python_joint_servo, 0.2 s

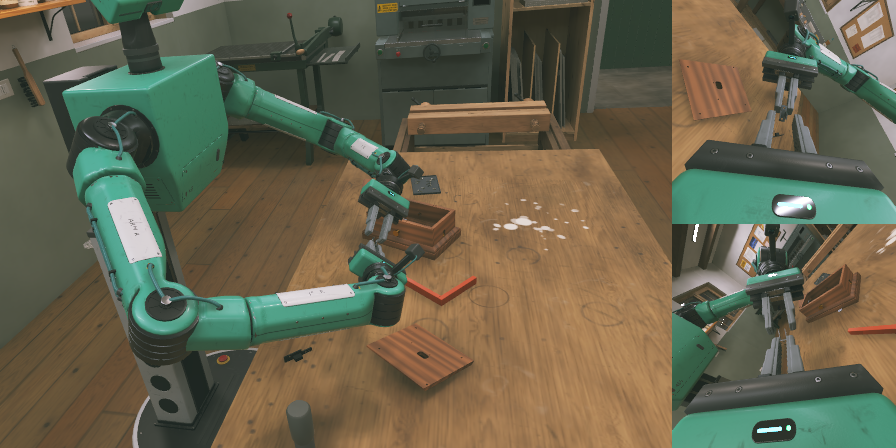R joints 54 47 -74 84 -23 66 -62, 563 -129 218, -23 97 -8, 76 12 -64, 9. L joints 53 27 -67 93 -67 44 -18, 563 -83 230, -9 -94 -34, -76 -16 63, 26. Torso joints 693. Base. Camera 737 -1060 801, -23 85 -48, 97 21 -10
right.servo_j([0.946, 0.814, -1.290, 1.465, -0.398, 1.159, -1.081])
right.gripper.move(0.009)
left.servo_j([0.927, 0.475, -1.171, 1.621, -1.164, 0.774, -0.316])
left.gripper.move(0.026)
torso.move(0.693)
base.move(0.000, 0.000, 0.000)

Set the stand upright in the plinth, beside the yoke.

right.gripper.move(0.000)
left.servo_j([0.928, 0.452, -1.183, 1.610, -1.178, 0.759, -0.308])
